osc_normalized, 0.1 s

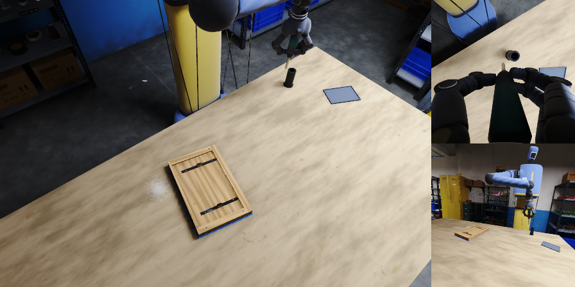R 487 54 215, -9 14 -99, 53 85 7, 21, tips 0 -22 158, 15 20 159, -15 23 159. Base. Camera 1114 -818 954, -47 36 -80, 60 80 1

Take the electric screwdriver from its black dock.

[-0.018, 0.110, 0.002, -0.058, -0.063, 0.090, 0.92, 0.000, 0.000, 0.000, 0.000, 0.000, 0.000, 0.000, 0.000, 0.000, 0.000, 0.000, 0.000]
